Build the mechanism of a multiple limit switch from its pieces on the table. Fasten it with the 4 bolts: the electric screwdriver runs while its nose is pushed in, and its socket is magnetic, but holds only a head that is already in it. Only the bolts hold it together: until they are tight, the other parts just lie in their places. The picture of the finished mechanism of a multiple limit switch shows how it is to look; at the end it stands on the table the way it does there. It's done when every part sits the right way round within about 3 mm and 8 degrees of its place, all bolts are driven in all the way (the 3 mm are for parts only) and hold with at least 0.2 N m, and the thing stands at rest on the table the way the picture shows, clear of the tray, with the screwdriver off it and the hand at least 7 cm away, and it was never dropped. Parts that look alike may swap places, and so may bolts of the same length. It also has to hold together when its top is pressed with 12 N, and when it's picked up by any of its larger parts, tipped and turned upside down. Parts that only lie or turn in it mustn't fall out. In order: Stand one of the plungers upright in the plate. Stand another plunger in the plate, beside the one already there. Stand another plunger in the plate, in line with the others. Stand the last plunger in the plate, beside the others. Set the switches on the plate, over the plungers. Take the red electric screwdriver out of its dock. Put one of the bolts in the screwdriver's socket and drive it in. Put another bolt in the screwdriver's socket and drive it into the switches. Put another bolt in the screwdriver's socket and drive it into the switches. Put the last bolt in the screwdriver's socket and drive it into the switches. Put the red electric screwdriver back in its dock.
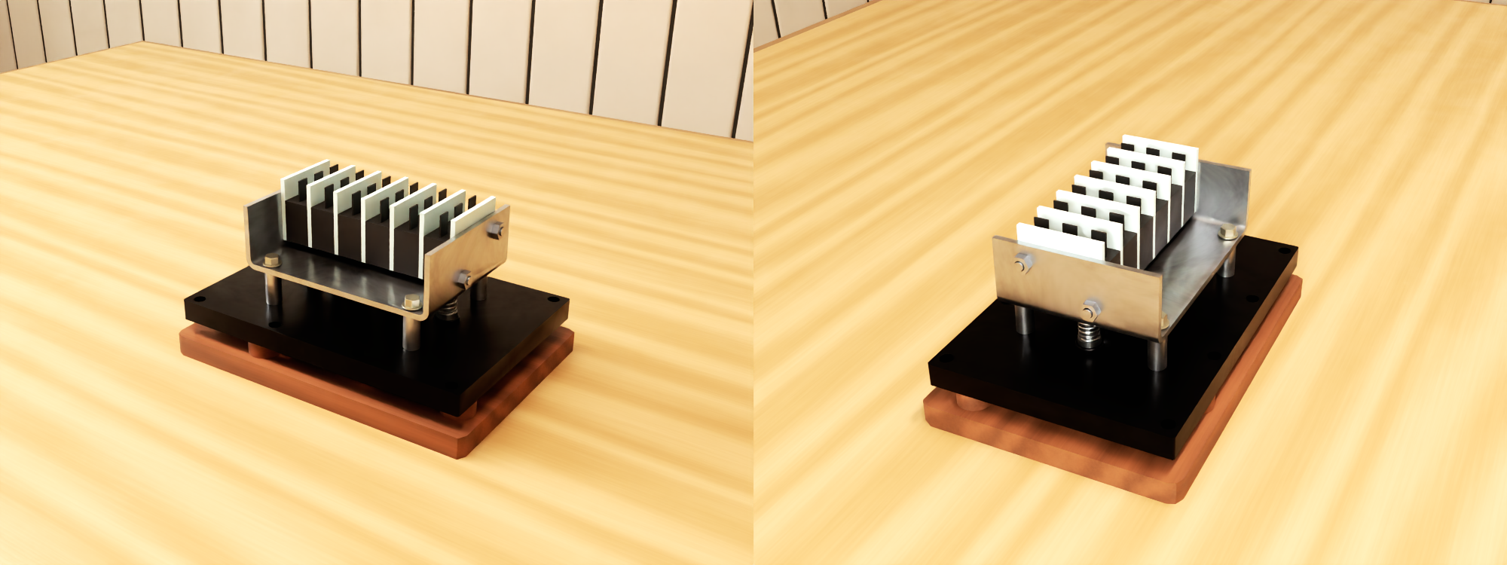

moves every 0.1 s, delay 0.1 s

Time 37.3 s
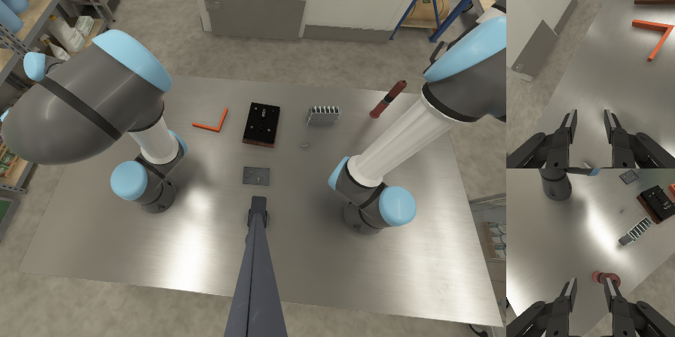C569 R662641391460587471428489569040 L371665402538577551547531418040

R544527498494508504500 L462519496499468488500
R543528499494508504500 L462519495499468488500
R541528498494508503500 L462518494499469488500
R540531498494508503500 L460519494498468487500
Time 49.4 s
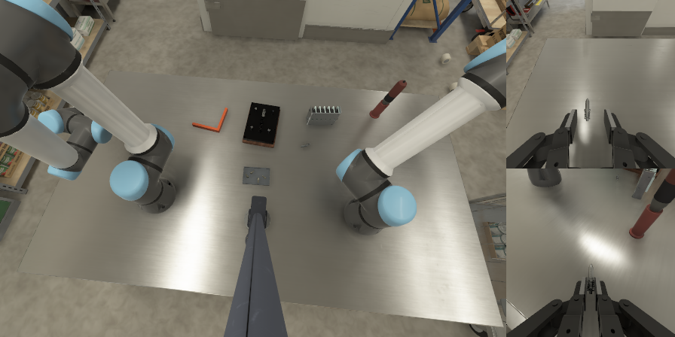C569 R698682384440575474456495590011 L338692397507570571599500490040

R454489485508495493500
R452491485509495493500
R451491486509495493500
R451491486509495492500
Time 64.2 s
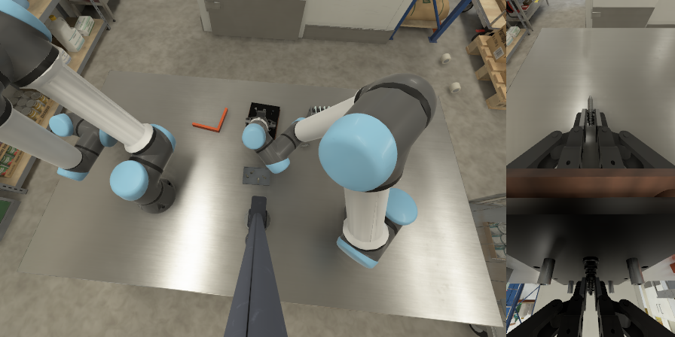C569 R508692384514569571402500519011 L337702400507571570599500490011

R500502500500500500510 L499487500
L502476500500501501500
L506466501500503502500
R500495501 L513464502499506504500
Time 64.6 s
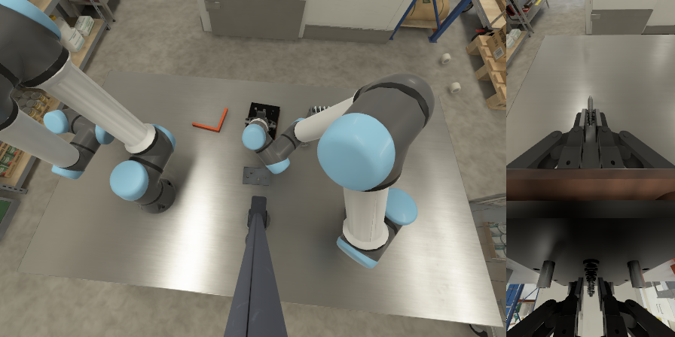C569 R508692384514569571402500519021 L338690400508570571599502487011

R501485501 L523469503498511508500
R502474500496500501500 L533478505498517511500
R502465499490501503500 L541486507498521514500
R508465496485503506500 L547490509498524516500
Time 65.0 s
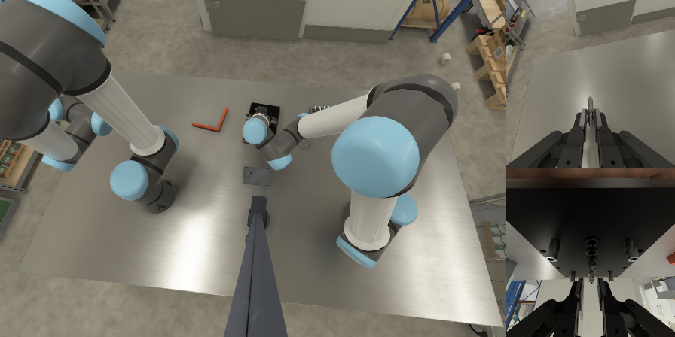C569 R509682384513574566402499520021 L351682402512574567592516466011

R519478490481508512500 L549492509498525516500
R529490487478513517500 L550492508499525516500
R535499485477516519500 L549492506500525516500
R538504485477517520519 L548492503500525516500
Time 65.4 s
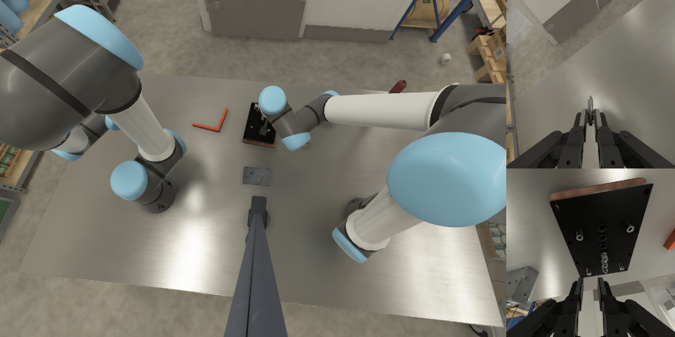C569 R520676379504591541409487538021 L372679406516578560567536435011

R540506485476517521500 L549492502500526517500
R539507484476517521500 L549493502501525517500
R540506484476518521500 L550494502502526516500
R539504484477518520500 L549495500503525516500
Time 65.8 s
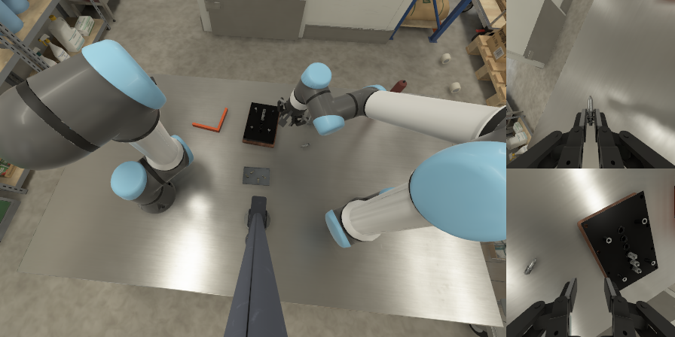C569 R537679373480597510428478566040 L394676406517582555526550417011

R538503483477517520500 L549495498504525516500
R538504483477517520500 L549494498504526516500
R537504485477517520500 L550495498504526515500
R535507486478517520500 L551497497505526515500
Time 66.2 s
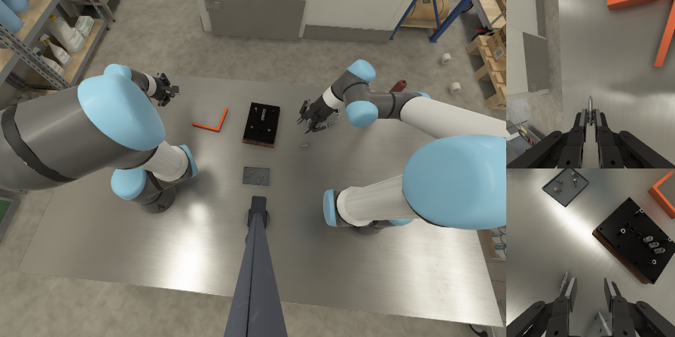C569 R553680366451587488454486588040 L416673406518583553481555419011

R531512488481514517500 L550498496506525515500
R523518491485510512500 L549498494507525515500
R515521494490506508500 L551498491507525515500
R508521497494503504500 L552497488507525514500
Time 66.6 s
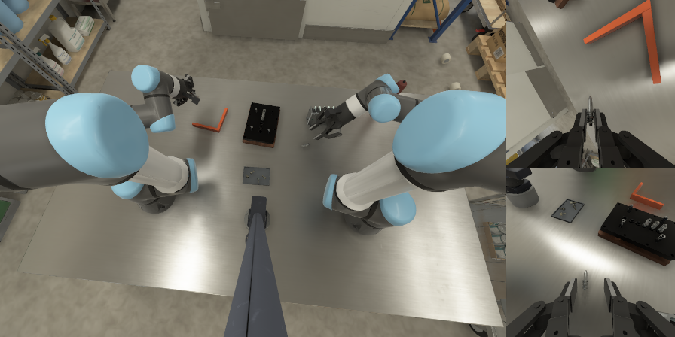C569 R563686362432571481471498596040 L438672403518582554440553440011

R503518499 L551498488507525513500
R501513500 L550498489508525513500
R500506500 L548498489509524513500
L545498487509523512500
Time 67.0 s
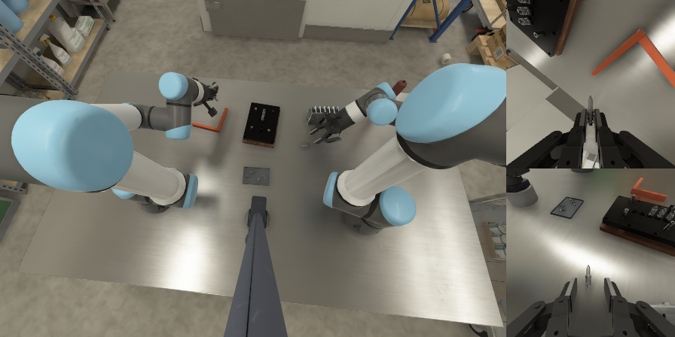C569 R564692362432570480472500596040 L460671398521580557413542473011

R500500500500501500500 L546498486510523512500
L547498484510523512500
L547499481510523511500
L547500479510522510500
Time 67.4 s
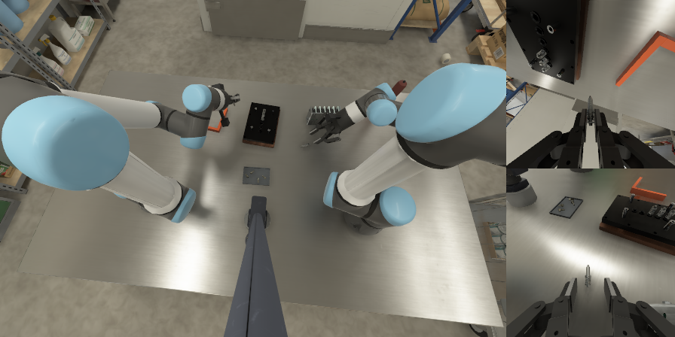C569 R564692362432570480473500596040 L480671390526576560404526510011

L547502479511522510500
L545504481511522510500
L540506484510520509500
L532510487508516507500
